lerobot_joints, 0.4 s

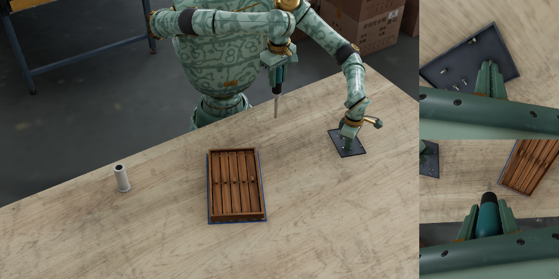R joints 132 -8 -103 52 -96 118 -5, 530 59 358, 0 1 -100, 40 -92 -1, 31. L joints 59 41 -47 77 96 -115 -74, 567 336 15, 0 -2 -100, 70 -72 1, 2. Torso joints 253. Base. Camera 1769 -415 1374, -71 14 -69, 24 97 -5
{"right_j1.pos": 131.7, "right_j2.pos": -7.8, "right_j3.pos": -102.9, "right_j4.pos": 51.9, "right_j5.pos": -95.6, "right_j6.pos": 117.7, "right_j7.pos": -5.0, "right_grip.pos": 28, "left_j1.pos": 59.5, "left_j2.pos": 40.8, "left_j3.pos": -47.0, "left_j4.pos": 77.3, "left_j5.pos": 95.7, "left_j6.pos": -115.3, "left_j7.pos": -74.2, "left_grip.pos": 2, "t1.pos": 253.5, "forward.pos": 0.0, "left.pos": 0.0, "turn_left.pos": 0.0}

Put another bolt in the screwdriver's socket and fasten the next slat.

{"right_j1.pos": 131.9, "right_j2.pos": -7.7, "right_j3.pos": -102.9, "right_j4.pos": 52.0, "right_j5.pos": -95.6, "right_j6.pos": 117.8, "right_j7.pos": -4.9, "right_grip.pos": 0, "left_j1.pos": 59.8, "left_j2.pos": 41.4, "left_j3.pos": -47.3, "left_j4.pos": 78.9, "left_j5.pos": 96.3, "left_j6.pos": -116.1, "left_j7.pos": -73.0, "left_grip.pos": 2, "t1.pos": 253.5, "forward.pos": 0.0, "left.pos": 0.0, "turn_left.pos": 0.0}
